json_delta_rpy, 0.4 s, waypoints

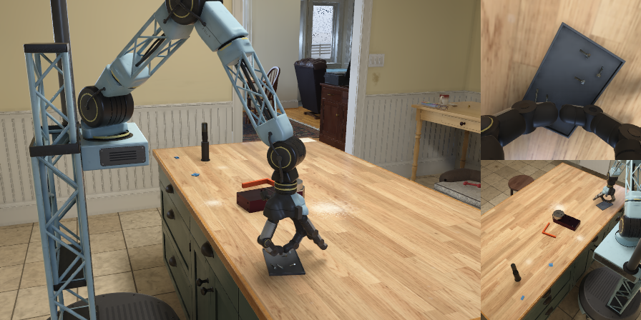R 468 -521 797, 0 0 -100, 98 20 0, 1, tips 0 -16 157, 30 120 161, 0 8 158, -30 114 166. Camera -14 -1526 1362, 32 91 -26, 94 -33 0

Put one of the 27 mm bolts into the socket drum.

{"arm": {"position": {"x": -15.0, "y": -30.2, "z": -16.0}, "rotation": {"roll": -0.2, "pitch": 0.4, "yaw": -3.6}, "grip": 0.03, "thumb": {"thumb_x": 0.0, "thumb_y": 0.7, "thumb_z": 0.8}, "index": {"index_x": 0.0, "index_y": 4.2, "index_z": -4.2}, "middle": {"middle_x": 0.0, "middle_y": 4.4, "middle_z": 2.1}, "ring": {"ring_x": 0.0, "ring_y": 9.9, "ring_z": -7.8}}}
